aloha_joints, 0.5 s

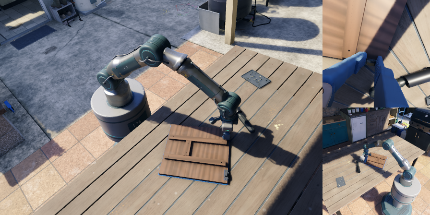R joints -14 49 76 11 58 -25, 652 202 789, -10 15 -98, -54 83 18, 26. Torso joints 58. Base. Camera 1044 -436 1770, -57 40 -72, 69 71 -15
[-0.252, 0.857, 1.327, 0.193, 1.013, -0.436, 0.29, 0.058, 0.000, 0.000, 0.000]

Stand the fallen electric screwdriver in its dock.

[-0.259, 0.857, 1.232, 0.184, 1.104, -0.408, 0.29, 0.058, 0.000, 0.000, 0.000]
